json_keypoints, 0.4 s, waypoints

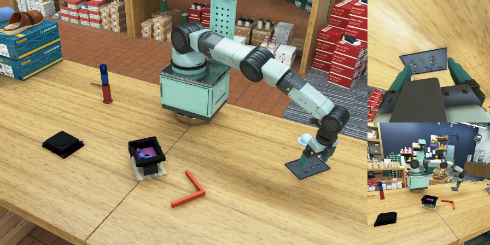R 155 582 62, -12 -16 -98, 80 -60 0, 94. Camera 1320 670 973, -72 -40 -57, -48 88 0
{"arm": {"points": [169.4, 601.9, 179.2, 109.0, 616.4, 61.8, 200.1, 547.9, 61.7]}}

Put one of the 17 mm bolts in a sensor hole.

{"arm": {"points": [180.3, 594.2, 183.4, 109.5, 615.6, 73.1, 194.9, 540.7, 62.7]}}
